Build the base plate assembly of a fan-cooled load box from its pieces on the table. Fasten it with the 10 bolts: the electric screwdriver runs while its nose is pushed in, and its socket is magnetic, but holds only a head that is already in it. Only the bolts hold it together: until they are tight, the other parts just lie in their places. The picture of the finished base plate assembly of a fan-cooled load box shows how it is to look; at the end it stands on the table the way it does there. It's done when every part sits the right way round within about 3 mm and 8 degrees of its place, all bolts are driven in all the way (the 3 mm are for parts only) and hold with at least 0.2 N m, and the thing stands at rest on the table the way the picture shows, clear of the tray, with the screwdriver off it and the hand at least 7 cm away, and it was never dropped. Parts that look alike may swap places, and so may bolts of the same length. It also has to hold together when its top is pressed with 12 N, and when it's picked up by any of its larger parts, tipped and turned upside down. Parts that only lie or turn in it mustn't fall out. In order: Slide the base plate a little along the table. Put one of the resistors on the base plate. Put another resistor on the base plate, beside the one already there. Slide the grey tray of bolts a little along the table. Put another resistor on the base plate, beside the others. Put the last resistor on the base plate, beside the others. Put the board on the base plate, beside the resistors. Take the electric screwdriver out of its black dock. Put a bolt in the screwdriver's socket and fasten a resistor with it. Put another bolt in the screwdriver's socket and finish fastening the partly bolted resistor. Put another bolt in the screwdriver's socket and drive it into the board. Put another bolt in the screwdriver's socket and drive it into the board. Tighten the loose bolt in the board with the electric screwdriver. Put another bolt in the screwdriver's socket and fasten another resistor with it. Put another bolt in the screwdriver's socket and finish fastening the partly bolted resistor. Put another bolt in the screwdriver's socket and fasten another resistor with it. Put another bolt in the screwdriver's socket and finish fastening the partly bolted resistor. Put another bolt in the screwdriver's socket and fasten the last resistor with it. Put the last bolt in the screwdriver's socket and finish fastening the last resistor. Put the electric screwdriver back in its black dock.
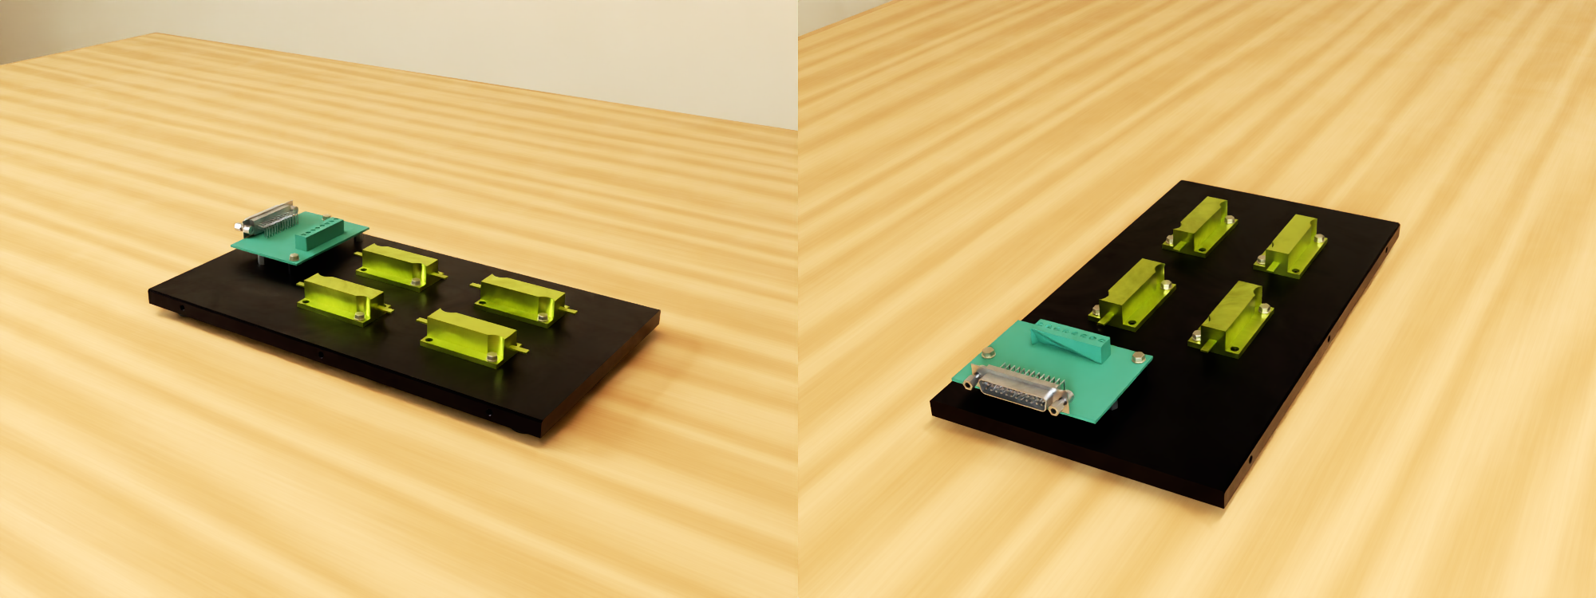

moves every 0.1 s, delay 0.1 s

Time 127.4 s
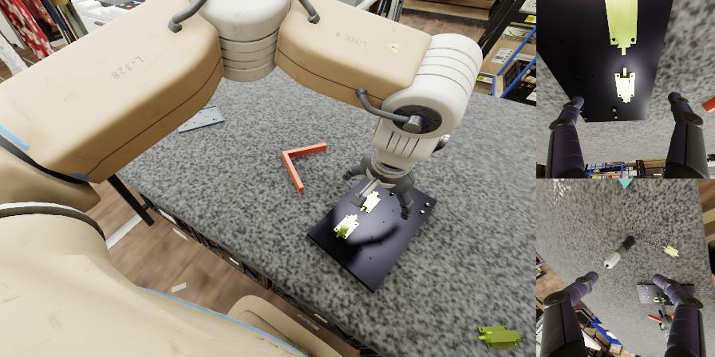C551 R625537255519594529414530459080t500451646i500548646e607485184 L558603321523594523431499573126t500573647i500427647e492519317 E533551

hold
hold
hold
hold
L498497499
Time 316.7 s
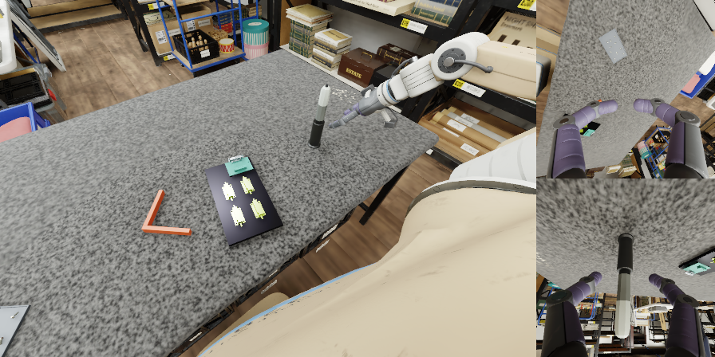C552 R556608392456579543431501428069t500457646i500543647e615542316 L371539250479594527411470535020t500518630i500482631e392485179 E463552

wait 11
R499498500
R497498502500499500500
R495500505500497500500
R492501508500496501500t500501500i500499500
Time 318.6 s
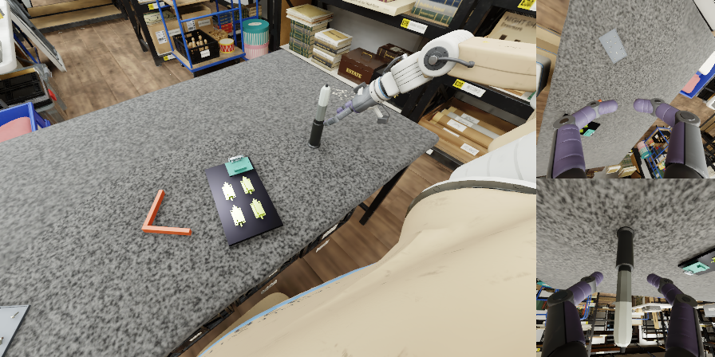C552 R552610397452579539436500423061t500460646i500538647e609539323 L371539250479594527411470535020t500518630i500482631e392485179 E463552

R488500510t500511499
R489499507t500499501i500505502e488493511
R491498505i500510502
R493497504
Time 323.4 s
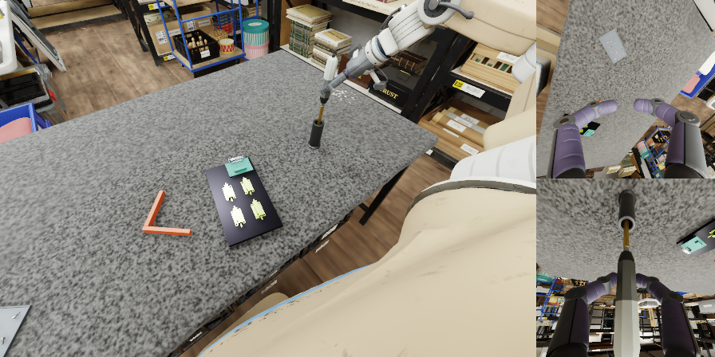C552 R545588404451578538438500421020t500483645i500519646e603533328 L371540250479594527411470535020t500518630i500482631e392486178 E463552

R499475499
R500483499
R500489499
hold
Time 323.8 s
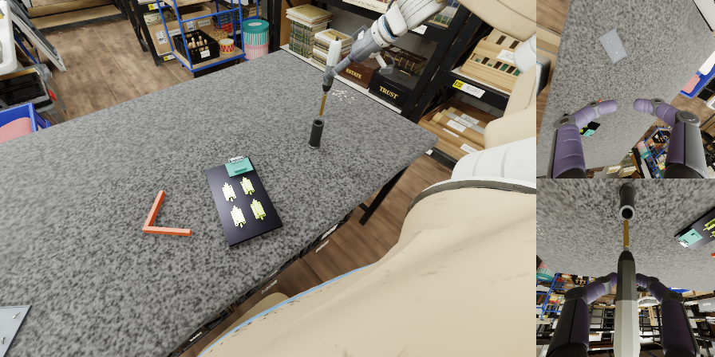C552 R545579404451579538438500421020t500483645i500519646e602531329 L371540250479594527411470535020t500518630i500482631e392486178 E463552

Rt500532482
hold
hold
hold
hold
hold
hold
hold
hold
hold
hold
Ri500454468
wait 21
Rt500532483
hold
R498497497500499500500
R495496493500498500500
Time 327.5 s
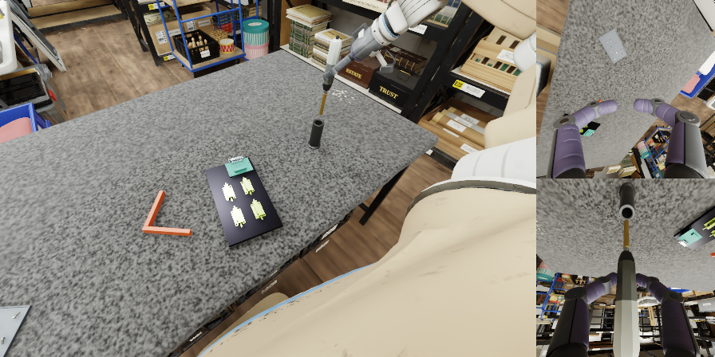C552 R545579404451579538438499421020t500482645i500519646e602530329 L371540250479594527411470535020t500518630i500482631e392486178 E463552

R490495488500496500500
R483493482500494500500
R475491476500492500500
R469490470500490500500
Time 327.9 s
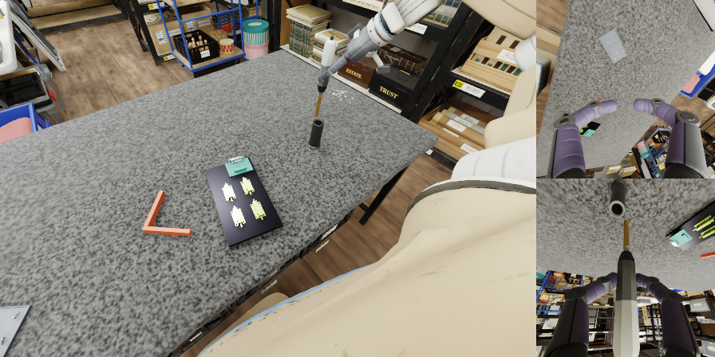C552 R539577398449579534444500417020t500482645i500519646e602530329 L371540250479594527411470535020t500518630i500482631e392486178 E463552

R464488465500488500500e496492502
R462487463499487500500
R461487463499486500500
R462490463499486500500
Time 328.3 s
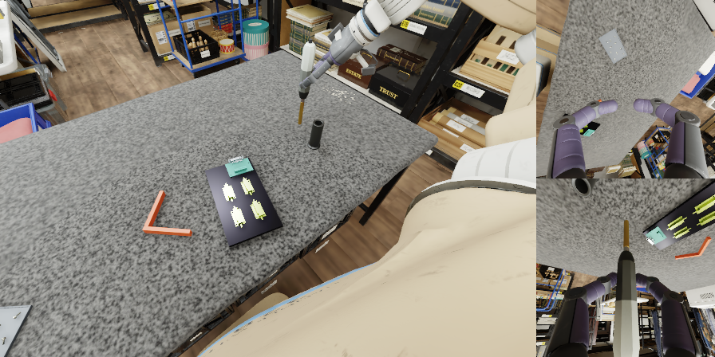C552 R524574384444579525459500409020t500482645i500519646e601528330 L371540250479594527411470535020t500518630i500482631e392486178 E463552

R460490461500486501500
R460489460500487501500e484487507
R458488459499486500500
R457488459499486500500
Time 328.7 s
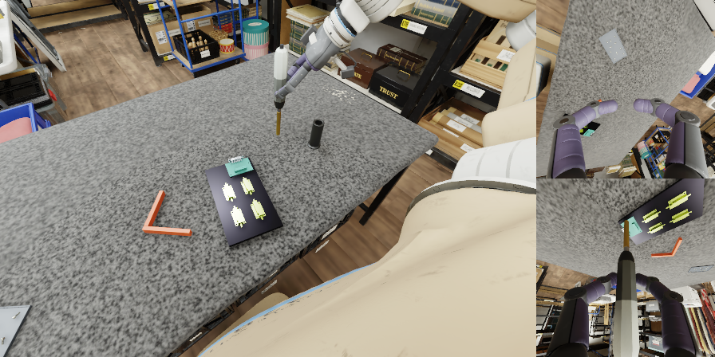C552 R506570368440579513477499403020t500482645i500519646e596524333 L371540250479594527411470535020t500518630i500482631e392485178 E463552

R458489461499486500500
R460489462500487500500
R461488463500487501500e470483508
R460489463499487501500
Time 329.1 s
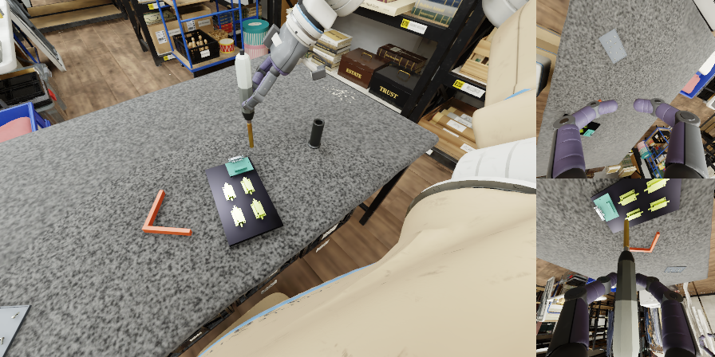C552 R489566352440580501497499400020t500482645i500519646e585517337 L371540250479594527411470535020t500518630i500482631e393486178 E463552

R460489463499487500500
R461490464500487500500
R464490466500488501500
R471491471499490501500
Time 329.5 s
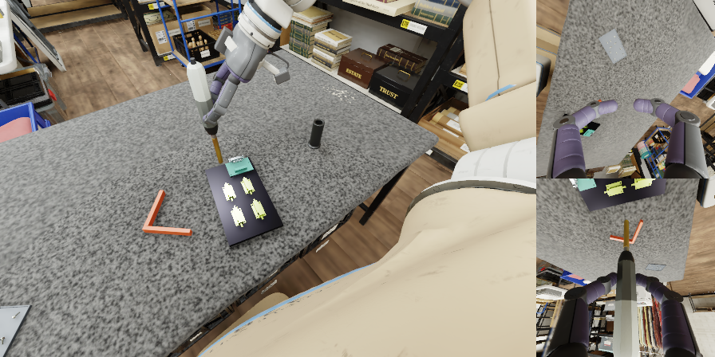C552 R472562337441580489516499401020t500482645i500519646e570510340 L371540250479594527411470535020t500518630i500482631e393486178 E463552

R479492478499493500500
R486494486500495500500e482493498
R492496492500497501500
R497497497
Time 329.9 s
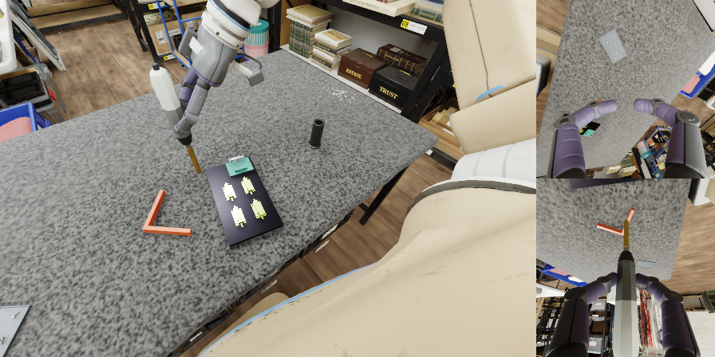C552 R463560328443580483526498403020t500482645i500519646e559507340 L371540249479594527411470535020t500518630i500482631e393486178 E463552

hold
hold
Ri500454467
hold
B500508500
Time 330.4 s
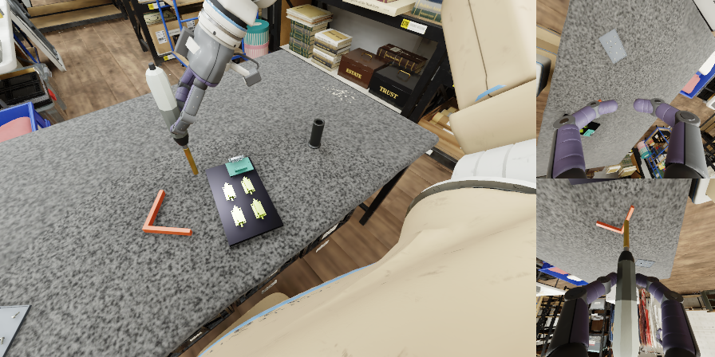C552 R462560328442579482526498403020t500482645i500519646e559507340 L371540249479594527411470535020t500518630i500482631e393486178 E463552

Ri500454468 B500522499
B500534498
B500539497
B500532498
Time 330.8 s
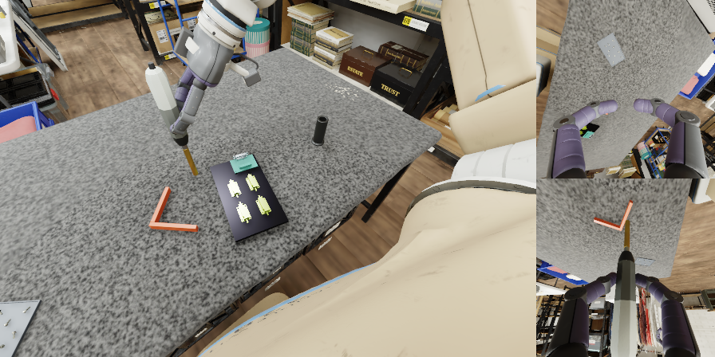C552 R462560328442579482526498403020t500482646i500518646e557507339 L371539249479594527411470535020t500518630i500482631e391486177 E463552

R504499501500500500500 B500519499
hold
hold
hold
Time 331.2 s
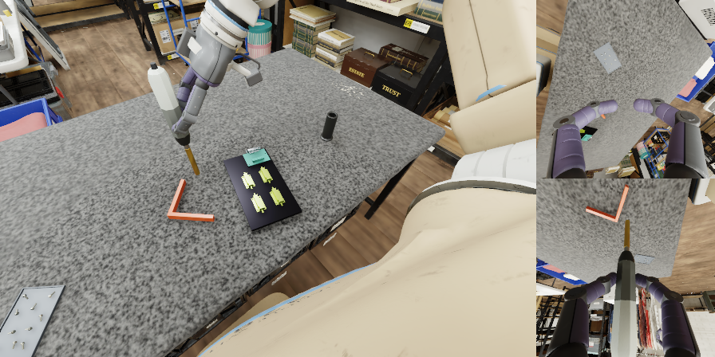C552 R463560329442580483526498403020t500482646i500518646e561507341 L372540250480594528411470535020t500518630i500482631e395485180 E463552

hold
hold
hold
hold
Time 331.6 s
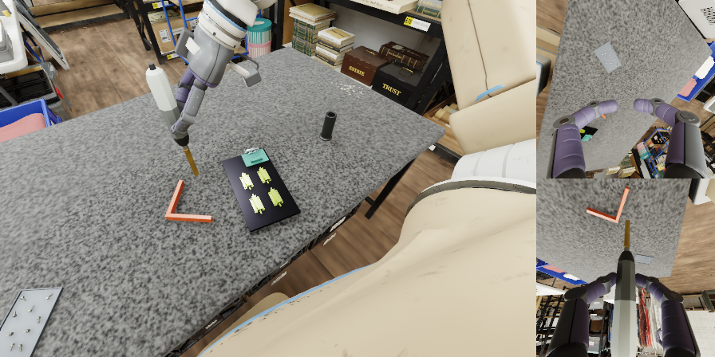C552 R462560328442580482526498404020t500482646i500518646e559507340 L371540249479594527411470535020t500518630i500482631e393486178 E463552

hold
hold
hold
R501499499
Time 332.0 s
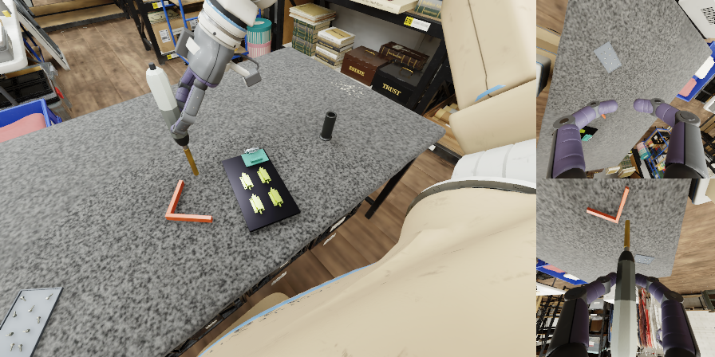C552 R462560328442580482526498404020t500482646i500518646e558507340 L371540249479594527411470535020t500518630i500482631e393486178 E463552

R501503499e496514505 L501504499
R501511499e493531508 L501512499e499513503
R501520500e492541509 L501520500e500521503
R501525500e491546508 L501524500e500526503
